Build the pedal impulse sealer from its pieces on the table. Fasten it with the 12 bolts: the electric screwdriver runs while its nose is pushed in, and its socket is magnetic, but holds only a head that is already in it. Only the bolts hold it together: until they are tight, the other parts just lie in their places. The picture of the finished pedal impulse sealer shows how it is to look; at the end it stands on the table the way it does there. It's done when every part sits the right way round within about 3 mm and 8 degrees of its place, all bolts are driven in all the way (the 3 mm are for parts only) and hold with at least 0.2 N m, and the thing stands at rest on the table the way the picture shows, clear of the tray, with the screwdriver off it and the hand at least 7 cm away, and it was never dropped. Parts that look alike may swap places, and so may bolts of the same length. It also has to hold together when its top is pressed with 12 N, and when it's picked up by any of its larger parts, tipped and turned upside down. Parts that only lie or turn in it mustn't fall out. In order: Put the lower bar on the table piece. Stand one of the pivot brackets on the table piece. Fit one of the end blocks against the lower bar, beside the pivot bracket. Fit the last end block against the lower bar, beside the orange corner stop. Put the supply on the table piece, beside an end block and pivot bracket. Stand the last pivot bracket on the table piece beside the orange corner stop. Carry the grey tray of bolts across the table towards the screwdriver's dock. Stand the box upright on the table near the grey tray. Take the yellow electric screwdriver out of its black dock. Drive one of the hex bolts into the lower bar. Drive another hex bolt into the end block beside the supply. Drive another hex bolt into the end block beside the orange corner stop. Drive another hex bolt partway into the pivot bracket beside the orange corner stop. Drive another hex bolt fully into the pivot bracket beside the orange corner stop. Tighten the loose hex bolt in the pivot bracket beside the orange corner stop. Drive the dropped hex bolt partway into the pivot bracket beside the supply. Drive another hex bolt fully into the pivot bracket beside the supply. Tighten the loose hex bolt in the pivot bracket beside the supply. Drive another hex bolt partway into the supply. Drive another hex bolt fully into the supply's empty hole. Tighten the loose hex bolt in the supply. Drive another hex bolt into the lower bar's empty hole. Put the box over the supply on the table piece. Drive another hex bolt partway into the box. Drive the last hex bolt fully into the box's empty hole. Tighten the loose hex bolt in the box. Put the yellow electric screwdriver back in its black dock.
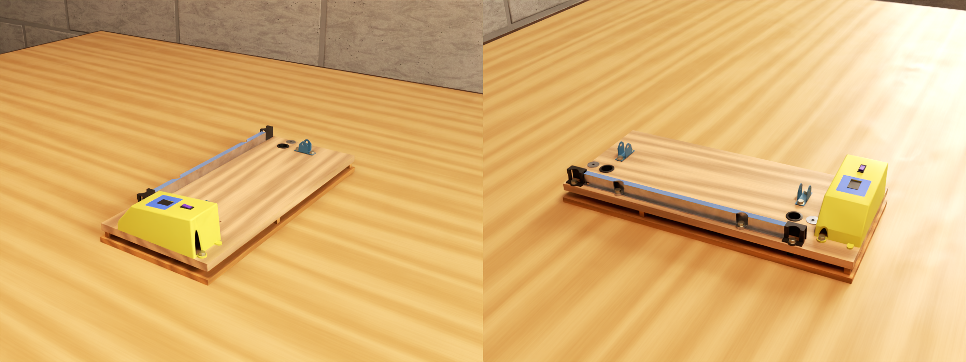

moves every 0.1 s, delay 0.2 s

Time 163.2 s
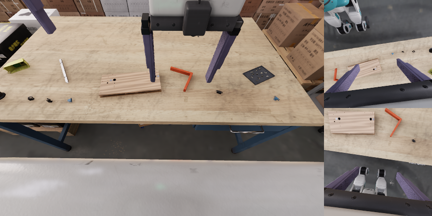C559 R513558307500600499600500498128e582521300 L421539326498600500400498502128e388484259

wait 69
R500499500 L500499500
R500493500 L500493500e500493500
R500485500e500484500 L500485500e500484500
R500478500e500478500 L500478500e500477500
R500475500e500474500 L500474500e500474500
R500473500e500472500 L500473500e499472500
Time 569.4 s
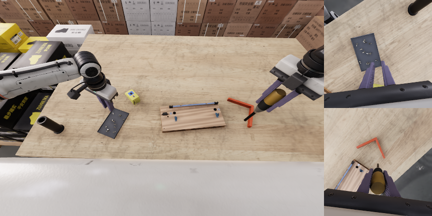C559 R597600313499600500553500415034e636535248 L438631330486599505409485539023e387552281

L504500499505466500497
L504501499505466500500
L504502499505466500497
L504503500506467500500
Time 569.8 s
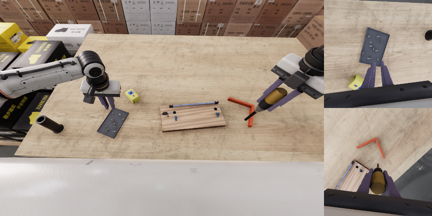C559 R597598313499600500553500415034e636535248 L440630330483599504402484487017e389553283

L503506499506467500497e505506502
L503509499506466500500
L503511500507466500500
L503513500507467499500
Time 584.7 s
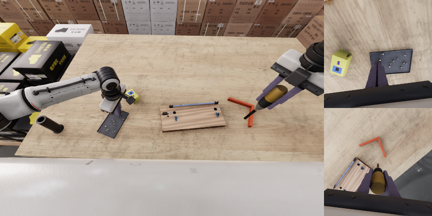C559 R594595313499600500559500419034e635534250 L447642328485599503469498405002e396565283

R481490502500490500500e495496513 L549488485495504484500
R479494503500490500500 L549489484495503484500e506509503
R478496504500491501500e493496515 L550490485496502484500
R477499503500491501500 L550495483495502483500e508515500
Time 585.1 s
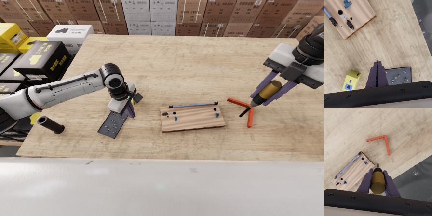C559 R586591314499600499570500429034e633535255 L467638322507600497463500407002e398567284

R477498504501491500500e492496516 L550495484496501483500
R477500502500492500500 L549498483495500483500e509519496
R477498504500492500500e491496516 L550497484495499482500
R477500503500491500500 L550499484495498482500
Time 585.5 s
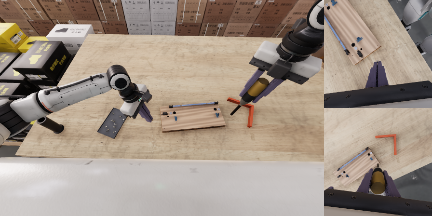C559 R576590316499600499579500439034e630534262 L490635315531595490462503408002e402571284

R477498504500491501500 L550496487496496481500e511522492
R477500503500492500500e489500516 L550498488495494481500
R477499504500492500500 L551497492494491480500
R477499503500491500500 L552496498495488480500
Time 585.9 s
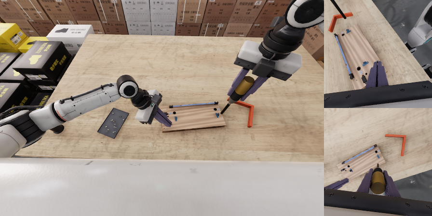C559 R566589317499600499587500450034e625533270 L512633308556581485467506406002e408578281

R478500502500490501500 L550498504495484480500
R478499503500489501500 L545498513495480480500
R478500503500489500500 L537500523496476483500
R479501502500489500500 L526504528498476487500e516522479
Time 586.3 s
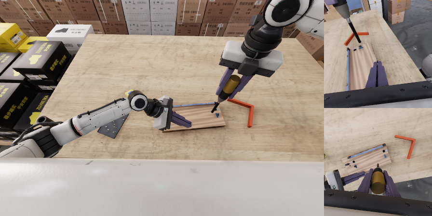C559 R556590319499600499593500464034e619533277 L534633308580559493488504401002e415590274

R483502502500490500500e489499511 L515508526499480491500
R487504502501492500500 L507510519500486495500
R492506501501495500500 L501509509500493498500
R497508500 L499508503
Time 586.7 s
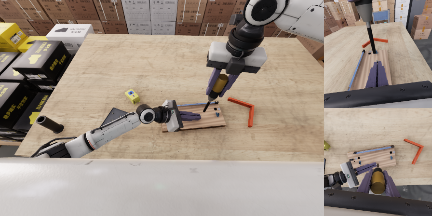C559 R548590320500600498598500479034e613533284 L545634319588544518520499402002e423598265

R499509500
R500508500
R500504500
R500502500
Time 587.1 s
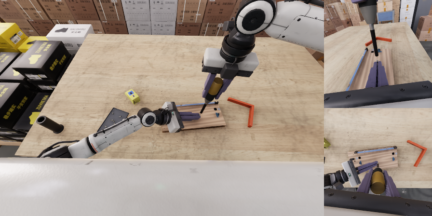C559 R546595320500600499598500482034e612534285 L545637320588543521524499403002e425600263

hold
hold
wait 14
R500501500
R499503500
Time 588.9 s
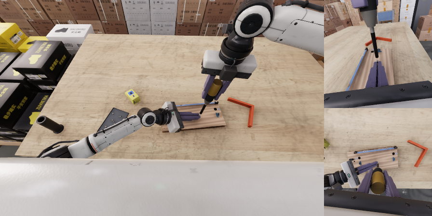C559 R546596320500600499598500482034e612535285 L545637320588543521524499403002e425600263

R499505500
R499506500
R500505500
R500503500
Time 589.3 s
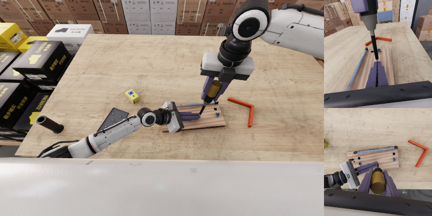C559 R546598320500600499598500482034e612536285 L545637320588543521524499403002e425600263

hold
hold
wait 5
R500499500500492500500
R500499500500481500500
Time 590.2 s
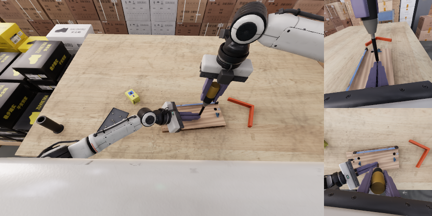C559 R546599320500600499598500482034e612537285 L545637320588543521524499403002e425600263

R501500500500476500500
R501500500500474500500
R500499500500474500500
R500499500500474500500e500496500
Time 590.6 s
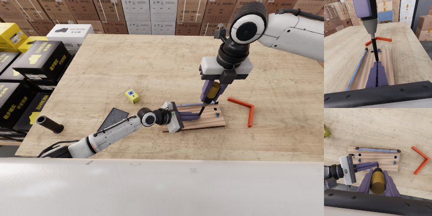C559 R546599320500600499600500506034e612537285 L545637320588543521524499403002e425600263

R500499500500481500500
R500500499500492500500
hold
R500499500
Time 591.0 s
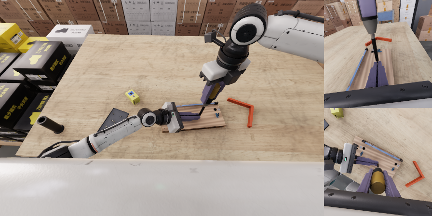C559 R546600320500600499591500541034e612537285 L545638320588543521524499403002e425600263

hold
R500499500499498500500
R500499499500488500500
R500499499500478500500
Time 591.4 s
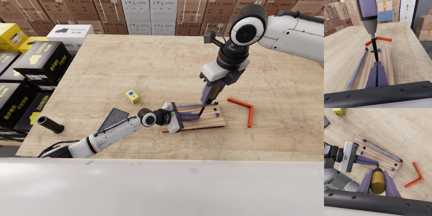C559 R546600320500600499591500542034e612537284 L545638320588543521524499403002e425600263

R500499500500474500500
R500500500500474500500
R500500500500474500500
R500499500500476500500
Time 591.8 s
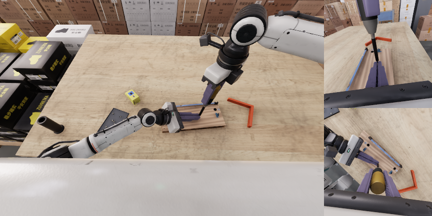C559 R547600320500600499575500566034e612537284 L545638320588543521524499403002e425600263

R500499500500486499500 L500500500500499500490
hold
hold
L500500500500500500504
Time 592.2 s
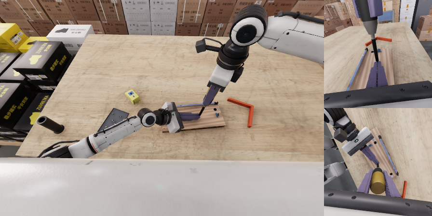C559 R547600320501600499550500586034e612538284 L545638320588543521524499403001e425600263

hold
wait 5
R500499500500502500500
R500498500500512500500
R500498500500521500500e500497500
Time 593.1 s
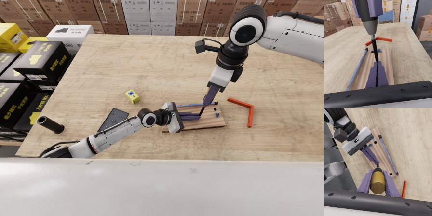C559 R547600320501600499551500586034e612538285 L545638320588543522524499403002e425600263

R499499499500524500500 L500500499500500500490
R499499499500522500500
R500499500500513500500 L500500500
L500500501500500500504
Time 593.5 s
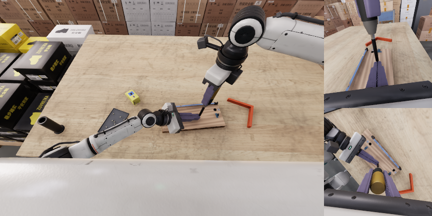C559 R546601320501600499574500567034e612538285 L545638320588543522524499403001e425600263

hold
hold
hold
hold
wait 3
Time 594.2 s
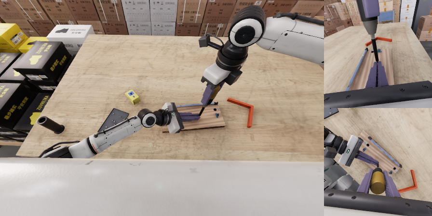C559 R547601320501600499579500561034e612538285 L545638320588543522524499403002e425600263

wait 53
L500501500500500501515
L500501500500500501508
L500500500500500500500
hold
hold
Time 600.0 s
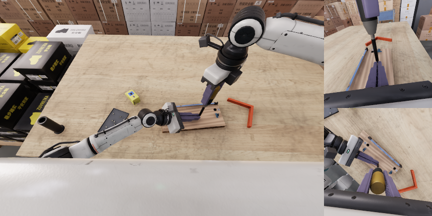C559 R547601320501600499579500561034e612538285 L545638320587544522524499403002e425600263

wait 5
R500498500 L499500499
R500496500 L497499499
R500493500 L493497498
R500491499 L487494498500500502500
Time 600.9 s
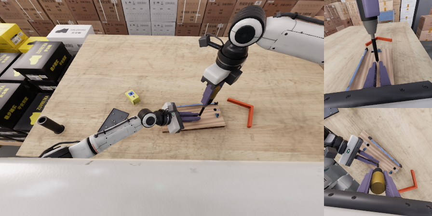C559 R547601320501600499579500561034e612538285 L545638320587543521524499403010e425600263

R499491500500501500500 L480491497500501505500
R496494504500505500500 L472488497500502510500
R490497510500511500500 L464487499500502515500
R482500517500518500500 L457489501500502518500e476484514
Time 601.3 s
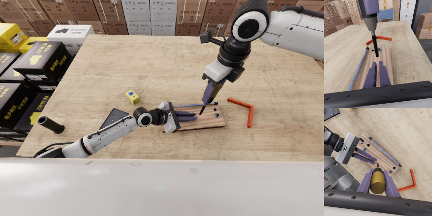C559 R546598320500600499579500561034e612537285 L539636319586547521524500403010e420599262

R475502523500524500500e473499519 L452492502499503520500
R470503528501527500500 L450497501499503519500e477479516
R469504529501527500500e465501520 L450500501499503518500
R474506524500524500500 L449503500498503518500
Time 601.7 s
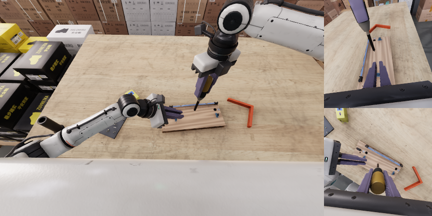C559 R539598327500600498592500538034e604537291 L520631319572567519520506402010e410593266

R481507518501519500500 L448502501499503517500
R490511509501511500500 L449503500499504516500
R496510504501505501500 L449502500498504516500e482478504
R499507502 L448502500497503516500
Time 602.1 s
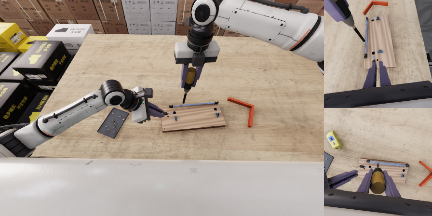C559 R527600338500600498600500503034e590537298 L498630320552584516514510401010e400584270

R500503500 L448503501497503516500
R500501499 L448503500497504516500
L448502500498504517500
L448504500497504518500
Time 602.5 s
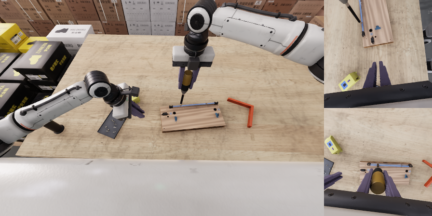C559 R526604339499600499600501498034e589539298 L475631320531594511507509401010e392576271

L449507500496504518500
L450512500496504519500e497490505
L454515500496505519500
L463517501496504516500
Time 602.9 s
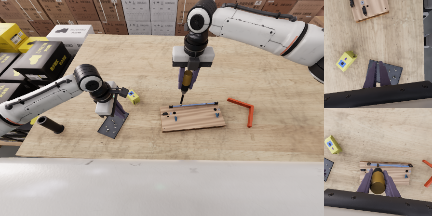C559 R526604339499600499600501498034e589539298 L452633320506600505498505400010e388570271

L474518500497503512500
L486514500499502508500
L494508499
hold
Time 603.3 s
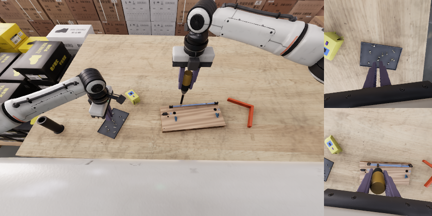C559 R526604339499600499600501498034e589539298 L436640321482598500492498400010e389569273

L500501500
hold
hold
hold
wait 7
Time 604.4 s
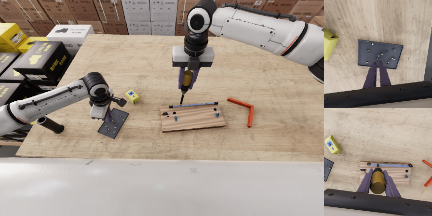C559 R526604339499600499600501498034e589539298 L434643321479598500491498400010e389570273

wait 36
R500500499 L500501500
R500503499 L500503500
R501504498 L500506500
R501503498 L500507500
R500503499 L500506500
R500502500 L501504500
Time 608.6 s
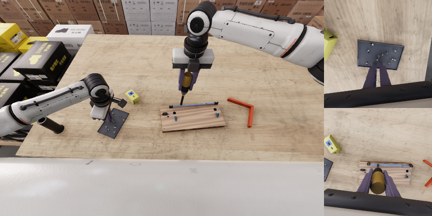C559 R526605339499600499600501498034e590540298 L434645321479598500491498400010e390570273

R500501500 L501502500
R500500499
R501500499
hold
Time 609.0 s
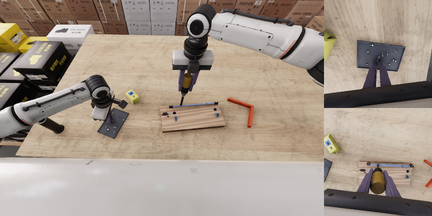C559 R526607339499600499600501498034e590540298 L434646321479598500491498400010e390571273

R501499501 L500501500
R499499502
R498499501
R497499499
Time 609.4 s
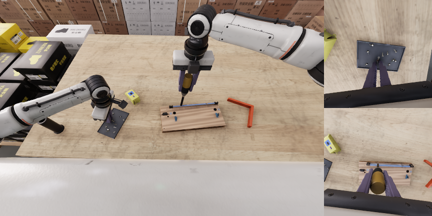C559 R527607339499600499600501498034e590541298 L434646321479598500491498400010e390571273

R499499498
R501499498
hold
R501500501
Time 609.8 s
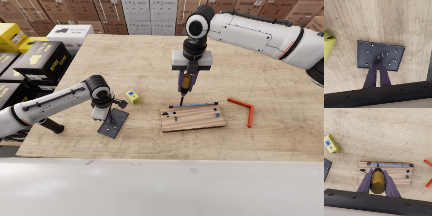C559 R526607338500600499600500498034e589541298 L434646321479598500491498400010e390571273

R500500501
hold
hold
hold
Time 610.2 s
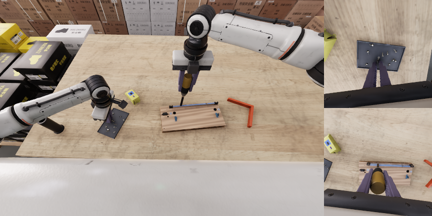C559 R526607338499600499600501498034e590541298 L434646321479598500491498400010e390571273

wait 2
L500501500500500500497
R500499501
R500500502
R500501501 L500501500500499500497
R499501500 L500501500500499500497
R498501498 L500501500500500500500
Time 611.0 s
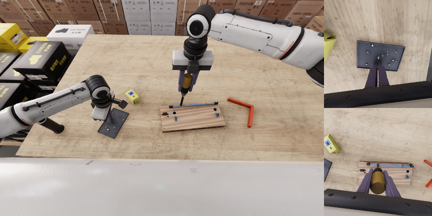C559 R526607339499600499600501498034e589541298 L434646321479598500491498400004e390571273

R499500497
R502500497
R503500499 L500501500500500500504
R503500502
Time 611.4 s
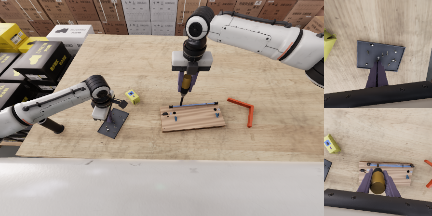C559 R526607338500600499600500498034e590541298 L434646321479598500492498400002e390571273

R501500503
R498500503
R497501501
R497501498
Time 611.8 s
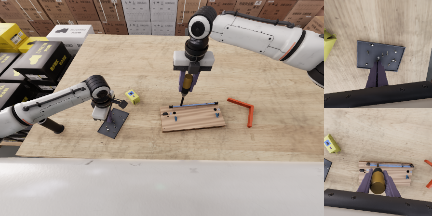C559 R527607339499600498600501498034e590541298 L434646321479598500492498400002e390571273

R498501497500500500500
R501500499
R502500500
hold
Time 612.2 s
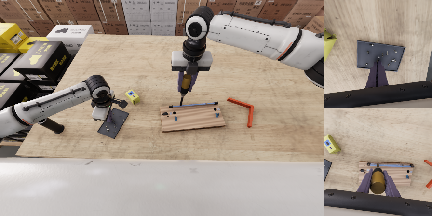C559 R526607338500600499600500498034e589541298 L434646321479598500492498400002e390571273

hold
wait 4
R500498500
R500497500
R500497502
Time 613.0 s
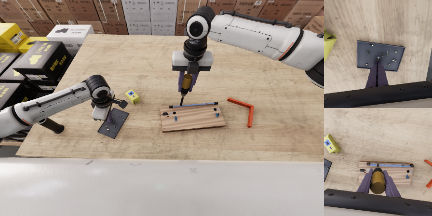C559 R526607338499600499600501498034e590541298 L434646321479598500492498400002e390571273

hold
R499500501
R499501500
R498501498
